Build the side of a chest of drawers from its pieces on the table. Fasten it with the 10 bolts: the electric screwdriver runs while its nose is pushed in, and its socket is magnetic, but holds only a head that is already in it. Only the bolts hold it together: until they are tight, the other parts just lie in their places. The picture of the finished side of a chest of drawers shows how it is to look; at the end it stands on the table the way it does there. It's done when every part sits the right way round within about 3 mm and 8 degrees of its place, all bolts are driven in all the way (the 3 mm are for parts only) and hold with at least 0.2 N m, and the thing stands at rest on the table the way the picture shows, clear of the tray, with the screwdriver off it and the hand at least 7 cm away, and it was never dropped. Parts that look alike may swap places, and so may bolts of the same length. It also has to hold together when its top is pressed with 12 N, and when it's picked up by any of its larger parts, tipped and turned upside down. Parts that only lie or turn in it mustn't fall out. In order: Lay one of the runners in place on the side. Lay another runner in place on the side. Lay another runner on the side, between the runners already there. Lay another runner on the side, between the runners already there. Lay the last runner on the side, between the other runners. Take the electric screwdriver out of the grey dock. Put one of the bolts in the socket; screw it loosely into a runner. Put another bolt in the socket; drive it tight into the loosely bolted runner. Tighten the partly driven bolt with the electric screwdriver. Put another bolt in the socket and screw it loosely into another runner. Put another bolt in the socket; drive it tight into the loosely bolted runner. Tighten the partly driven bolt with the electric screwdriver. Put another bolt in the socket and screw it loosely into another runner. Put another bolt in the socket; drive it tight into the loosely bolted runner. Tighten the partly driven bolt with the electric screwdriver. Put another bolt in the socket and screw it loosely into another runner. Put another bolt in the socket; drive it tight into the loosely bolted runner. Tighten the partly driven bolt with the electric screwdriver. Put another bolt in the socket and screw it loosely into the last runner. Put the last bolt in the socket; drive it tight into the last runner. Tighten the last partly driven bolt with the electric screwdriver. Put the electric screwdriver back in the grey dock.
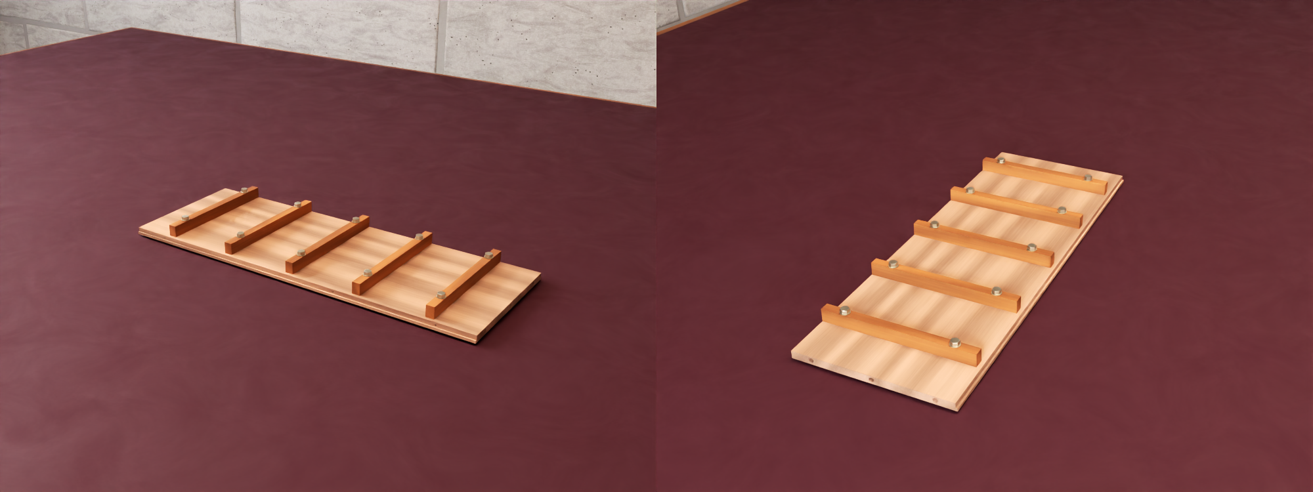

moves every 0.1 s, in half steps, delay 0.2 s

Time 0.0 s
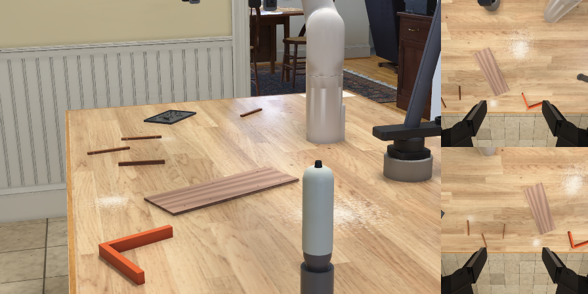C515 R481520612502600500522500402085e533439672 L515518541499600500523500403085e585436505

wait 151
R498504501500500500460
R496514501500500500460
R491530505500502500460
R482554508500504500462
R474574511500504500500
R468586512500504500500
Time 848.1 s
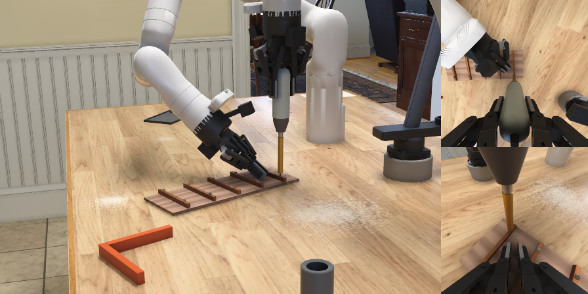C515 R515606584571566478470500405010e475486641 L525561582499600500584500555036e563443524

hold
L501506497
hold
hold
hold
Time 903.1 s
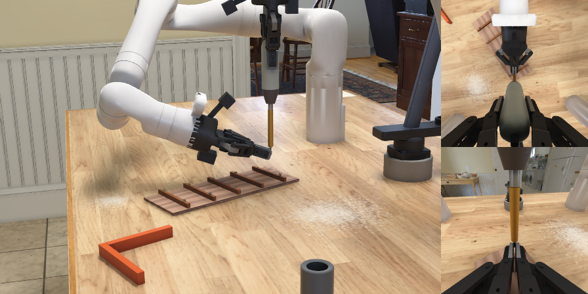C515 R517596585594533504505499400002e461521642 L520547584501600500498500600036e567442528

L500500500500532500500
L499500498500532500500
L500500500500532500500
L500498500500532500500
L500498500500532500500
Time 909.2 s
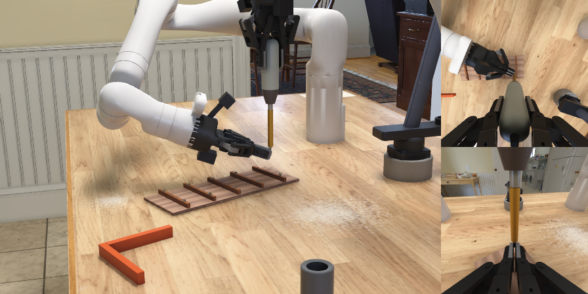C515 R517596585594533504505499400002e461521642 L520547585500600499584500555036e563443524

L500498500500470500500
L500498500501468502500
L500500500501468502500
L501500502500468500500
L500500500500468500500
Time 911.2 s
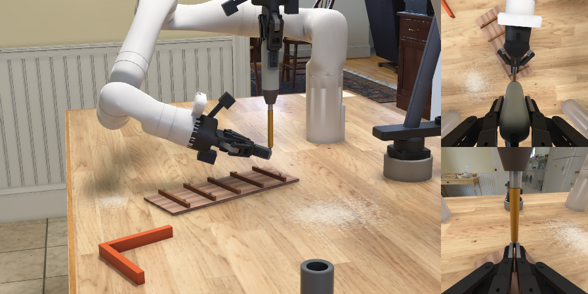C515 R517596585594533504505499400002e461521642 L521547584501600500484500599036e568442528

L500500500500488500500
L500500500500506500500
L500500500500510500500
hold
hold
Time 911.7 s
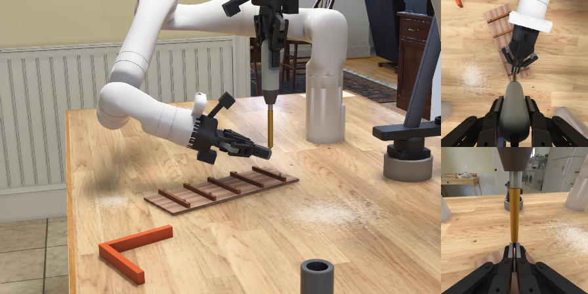C515 R517596585594533504505499400002e461521642 L521547584500600500472500596036e569442528

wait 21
L500498500
L500496500
hold
hold
hold
hold
hold
hold
hold
hold
hold
hold
hold
L500496500
hold
hold
hold
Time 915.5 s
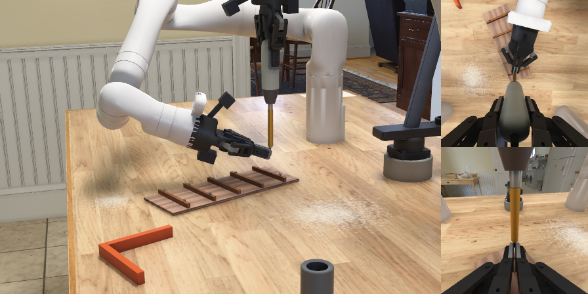C515 R517596585594533504505499400002e461521642 L521547584501600500474500596036e568442528

hold
hold
hold
hold
hold
hold
hold
hold
L501496502
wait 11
L500496500
L500494500
L500490500
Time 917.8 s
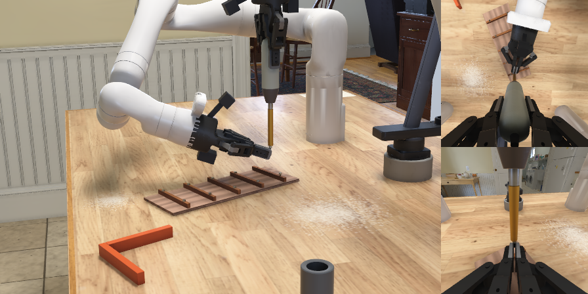C515 R517596585594533504505499400002e461521642 L521547584501600500474500596036e568442528

L502490499
L506494500
L511498501
L511498503
R500502500 L509496501
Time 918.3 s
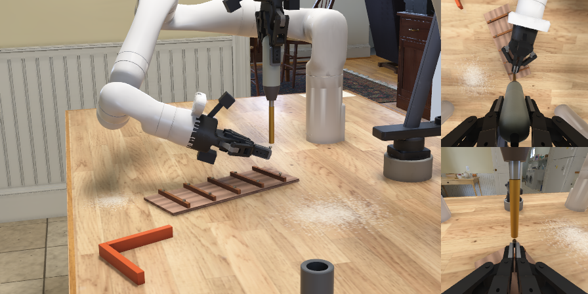C515 R517596585594533504505499400002e461521642 L522546584501600500474500596036e569441528

hold
L502498499
hold
hold
hold
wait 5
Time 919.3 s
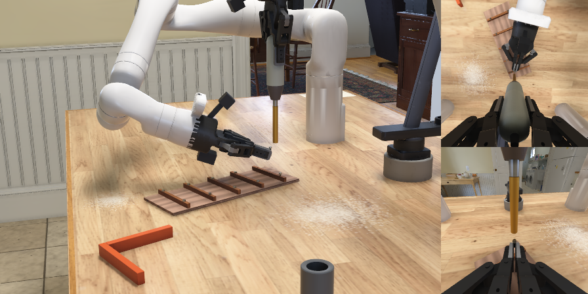C515 R517596585594533504505499400002e461522642 L523545585501600500474500596036e570441527

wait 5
R500500500501500502500
R500500500501500504500
R500498500500500506500
R500498500500500506500
R500498500500500506500
R500500500499500504500
hold
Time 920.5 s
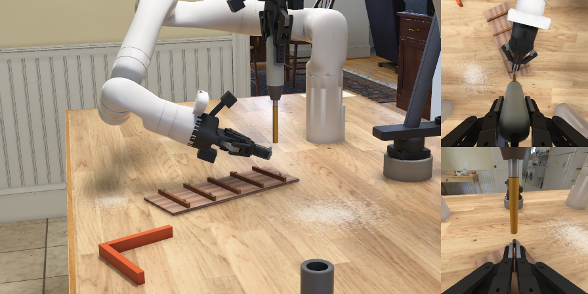C515 R517596585593536504505500400002e461519643 L523545585501600500474500596036e570441527

hold
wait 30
L497500499
L493504498
L489506497
L489506497
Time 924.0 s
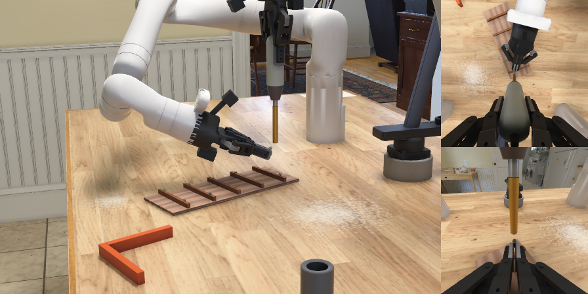C515 R517596585592538504505500400002e462517643 L523545585500600501474500596036e570441527

L494504500
R500498500 L498504501
L500502500
hold
L500502500
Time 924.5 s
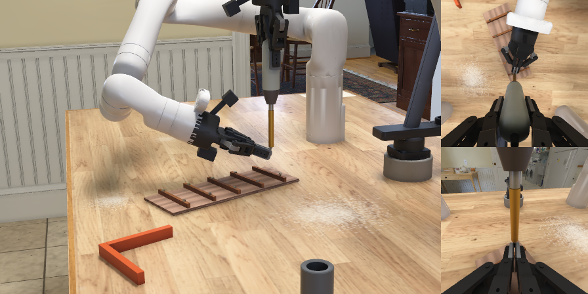C515 R517596585592538504505500400002e462517643 L521547584501600500474500596036e569442528

L500504500
hold
hold
hold
hold
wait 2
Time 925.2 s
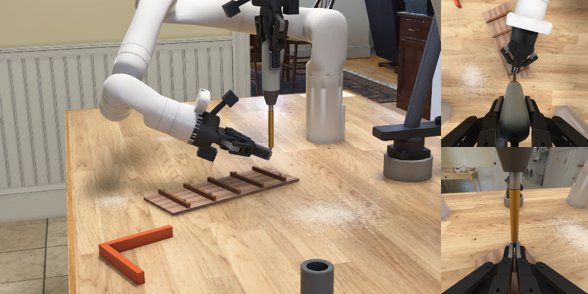C515 R517596585592539504505500400002e462517643 L521548584501600500474500596036e568442528

hold
hold
hold
hold
hold
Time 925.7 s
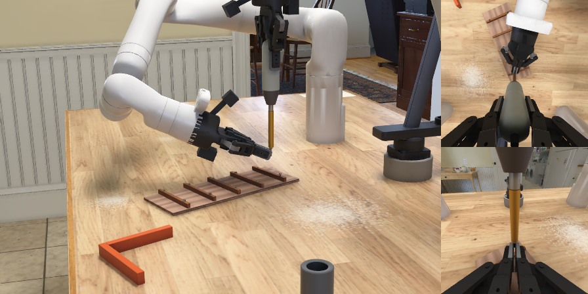C515 R517596585592539504505500400002e462517643 L521548584501600500474500596036e568442528

hold
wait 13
L500498500
L500496500
hold
R498500501 L498498501
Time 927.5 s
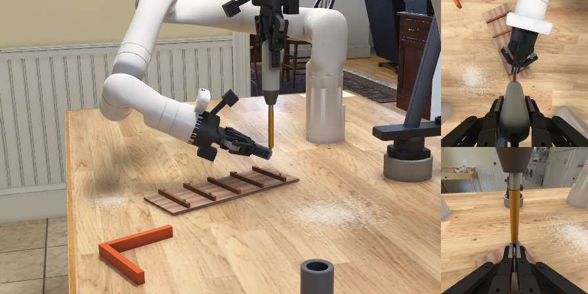C515 R517596585592539504505500400002e462517643 L521547584501600500474500596036e568442528

L498500501
hold
hold
L500500500
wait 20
L500500500500506500500
L500500500500518500500
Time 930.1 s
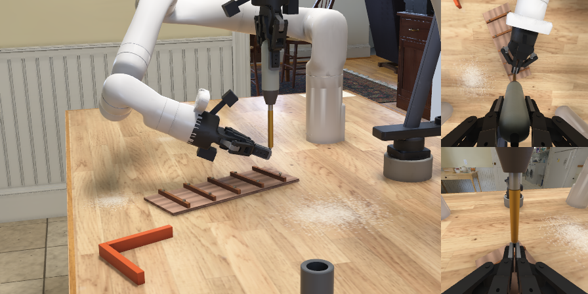C515 R517596585592538504505500400002e462517643 L521548584501600500474500596036e568442528

L499498498500528500500
L499498498500532500500
L499498498500532500500
L500500500500532500500
L500500500500532500500
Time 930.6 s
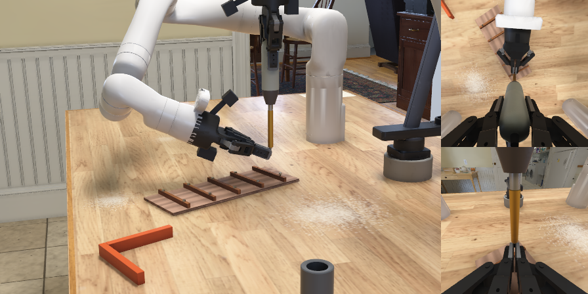C515 R517596585592538504505500400002e462517643 L521548584501600500492500600036e568442527

L500498500500532500500
L500498500500532500500
L500498500500532500500
L500498500500532500500
L500498500500530500500
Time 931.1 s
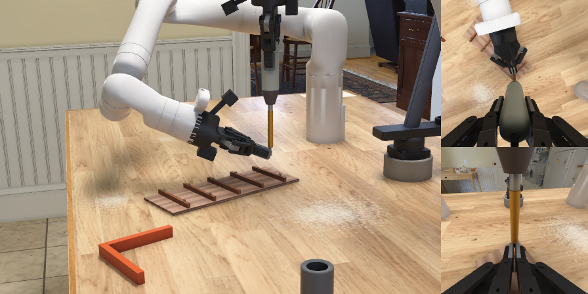C515 R517596585592538504505500400002e462517643 L520548584501600500522500598036e566442526

L500498500500530500500
L500498500500532500500
L500498500500532500500
L499498498500530500500
L500498500500530500500
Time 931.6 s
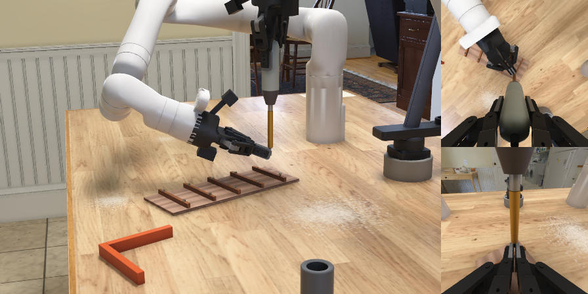C515 R517596585592538504505500400002e462517643 L520548585500600500550500587036e565442525

L500498500500532500500
L500498500500532500500
L499498498500532500500
L500498500500532500500
L500498500500532500500
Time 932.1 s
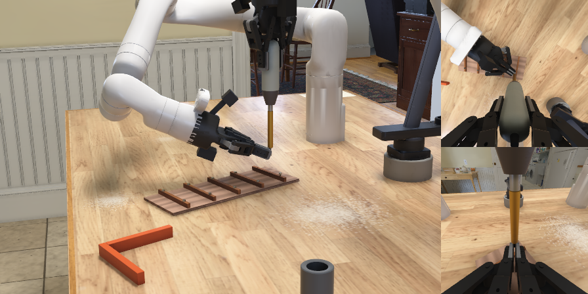C515 R517596585592538504505500400002e462517643 L520548585500600500573500568036e564442524

L500498500499522498500
L500498500499502498500
L500498500500490500500
L500498500500492500500
hold
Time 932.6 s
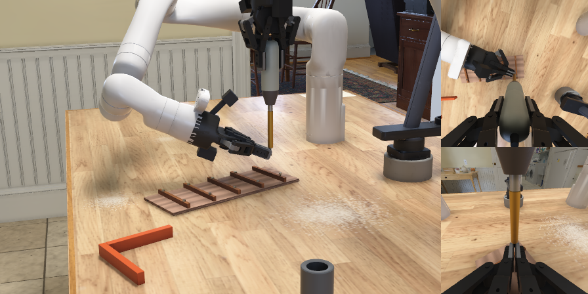C515 R517596585592538504505500400002e462517643 L520548585500600500585500552036e562443523

L500498500
hold
hold
hold
hold
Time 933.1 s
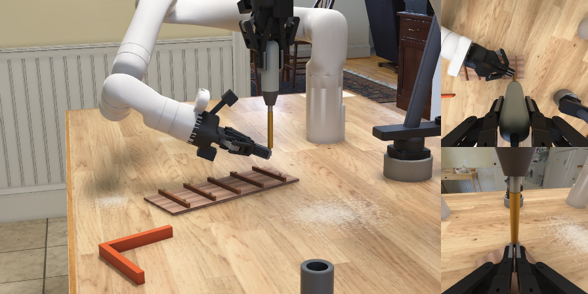C515 R517596585592538504505500400002e462517643 L520548585500600500584500555036e563443523

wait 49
R500502500500500500504
hold
hold
hold
hold
hold
hold
R496500499 L500494500
R489502499501500502500 L500492500
R485508499500500506500 L500492500
